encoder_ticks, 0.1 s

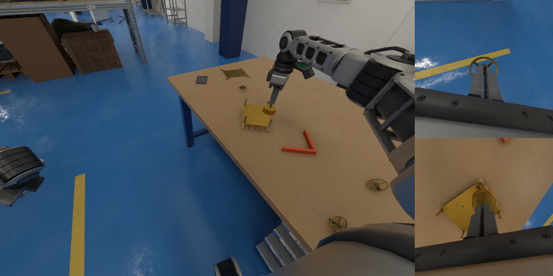R joints 87 47 -85 44 86 -91 137, 551 -466 164, 0 0 -100, -63 78 0, 4. L joints 68 58 -89 103 32 -93 122, 489 403 100, 34 63 -70, 92 -38 11, 4. Torso joints 389. Base. Head -20 45. Camera 117 -28 504, 66 -24 -71, -34 -94 0
3034,2585,1086,2546,3027,1016,3610,4,2826,2707,1041,3225,2409,988,3433,4,389,0,0,2048,1825,2561

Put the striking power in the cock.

3034,2595,1087,2561,3027,1016,3616,0,2825,2706,1042,3226,2407,986,3437,0,389,51,2,2088,1826,2561
